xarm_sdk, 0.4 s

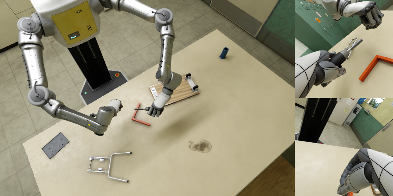R 608 -72 867, 2 3 -100, -72 69 1, 0, tips 19 45 122, 20 57 123, 7 47 74, -11 45 66. L 762 127 877, 16 -18 -97, -26 94 -22, 0, tips 25 -80 122, 25 -85 105, 5 -61 92, -13 -50 84. Base. Camera 1122 -135 1894, -41 23 -88, 57 82 -5
right.set_servo_cartesian([607.8, -72.1, 866.9, 179.7, 2.1, -133.7])
right.set_gripper_position(0)
right.move_thumb(18.8, 45.2, 122.3)
right.move_index(19.5, 57.1, 123.2)
right.move_middle(7.3, 47.0, 74.3)
right.move_ring(-11.1, 44.8, 65.6)
left.set_servo_cartesian([762.0, 126.7, 877.3, -167.4, 5.8, -163.0])
left.set_gripper_position(0)
left.move_thumb(24.5, -80.2, 121.9)
left.move_index(25.3, -85.3, 104.9)
left.move_middle(5.4, -60.6, 91.5)
left.move_ring(-12.7, -50.3, 84.4)
base.move(0.0, 0.0, 0.0)

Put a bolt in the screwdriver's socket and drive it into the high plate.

right.set_servo_cartesian([630.3, -17.5, 881.9, 180.1, 3.6, -139.3])
right.move_thumb(17.8, 47.2, 121.3)
right.move_index(19.6, 55.6, 122.3)
right.move_middle(7.2, 47.0, 74.9)
right.move_ring(-11.1, 44.3, 66.0)
left.set_servo_cartesian([744.8, 109.2, 871.2, -166.2, 5.8, -162.8])
left.move_thumb(28.6, -95.4, 109.7)
left.move_index(25.2, -78.9, 103.8)
left.move_middle(5.4, -59.1, 88.7)
left.move_ring(-12.7, -48.9, 80.3)
base.move(0.0, -0.1, 0.0)
